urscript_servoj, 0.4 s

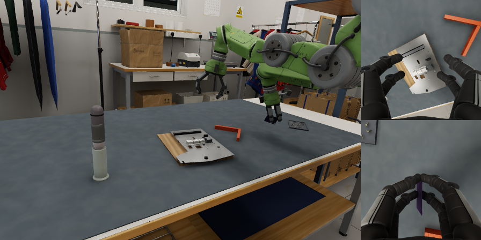R joints -15 8 62 24 33 -135 -76, 530 -150 85, -14 -33 -93, -75 65 -11, 0, tips 18 -5 146, 18 6 146, -18 0 145, -18 -12 145. L joints -5 24 64 17 34 -121 98, 660 175 208, 15 11 -98, -60 -78 -18, 76, tips 18 50 147, 18 -41 143, -18 -40 142, -18 41 143. Torso joints 703. Base. Camera -127 801 404, 81 -50 -31, -51 -86 6
servoj([-0.2649, 0.1362, 1.0811, 0.4172, 0.5822, -2.3603, -1.3211]) # right
rq_move(255) # right
set_thumb([0.018, -0.005, 0.146]) # right
set_index([0.018, 0.006, 0.146]) # right
set_middle([-0.018, 0.000, 0.145]) # right
set_ring([-0.018, -0.012, 0.145]) # right
servoj([-0.0925, 0.4244, 1.1244, 0.3001, 0.6010, -2.1094, 1.7032]) # left
rq_move(102) # left
set_thumb([0.018, 0.050, 0.147]) # left
set_index([0.018, -0.041, 0.143]) # left
set_middle([-0.018, -0.040, 0.142]) # left
set_ring([-0.018, 0.041, 0.143]) # left
set_torso([0.703])
set_base([0.000, 0.000, 0.0000])

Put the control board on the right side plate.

servoj([-0.2398, -0.1404, 1.2655, 0.6821, 0.6622, -2.0849, -1.2040]) # right
set_thumb([0.018, 0.006, 0.141]) # right
set_index([0.018, -0.010, 0.138]) # right
set_middle([-0.018, -0.012, 0.138]) # right
set_ring([-0.018, 0.000, 0.139]) # right
servoj([-0.1125, 0.5115, 1.1524, 0.2605, 0.6160, -2.1019, 2.4236]) # left
rq_move(155) # left
set_thumb([0.018, 0.036, 0.135]) # left
set_index([0.018, -0.029, 0.131]) # left
set_middle([-0.018, -0.028, 0.130]) # left
set_ring([-0.018, 0.029, 0.131]) # left
set_torso([0.697])
set_base([0.000, 0.000, 0.0001])
